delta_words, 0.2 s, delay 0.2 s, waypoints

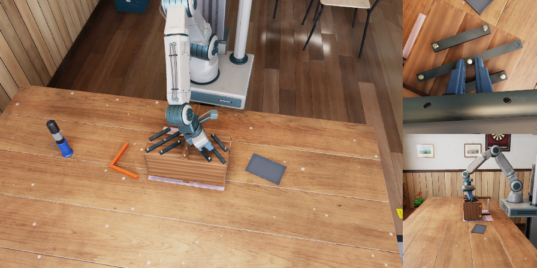R 32 979 691, 43 90 11, 35 -5 -94, 13. Base. Camera 1937, 0 80 60, 100 0 0

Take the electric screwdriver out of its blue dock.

R left 10 up 30 tipnear 1 tipleft 1 B500500500
